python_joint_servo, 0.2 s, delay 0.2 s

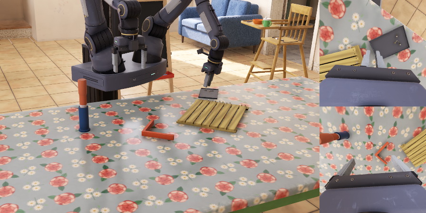R joints 16 15 2 93 -21 69 13, 433 -372 1022, 0 0 -100, 34 94 0, 110. L joints -16 50 -15 92 -9 56 14, 456 153 838, -25 2 -97, -1 100 2, 16. Torso joints 508. Base. Camera 1514 -1470 1446, -60 72 -36, 76 65 2
right.servo_j([0.282, 0.253, 0.036, 1.619, -0.370, 1.199, 0.220])
right.gripper.move(0.110)
left.servo_j([-0.275, 0.877, -0.254, 1.598, -0.160, 0.982, 0.248])
left.gripper.move(0.016)
torso.move(0.508)
base.move(0.000, 0.000, 0.000)

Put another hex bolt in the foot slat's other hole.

left.servo_j([-0.222, 1.044, -0.228, 1.418, -0.319, 1.341, -0.089])
